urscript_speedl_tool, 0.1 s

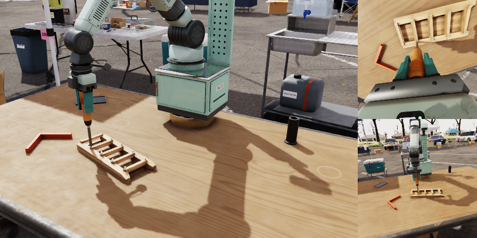R -319 428 1078, -1 100 -2, 69 -1 -73, 34. Camera 616, 0 40 92, 100 0 0

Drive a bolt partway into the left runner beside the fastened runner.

speedl(in_tool([0.000, 0.000, 0.000, 0.00, 0.00, 0.00]), a=5)
rq_move(255)
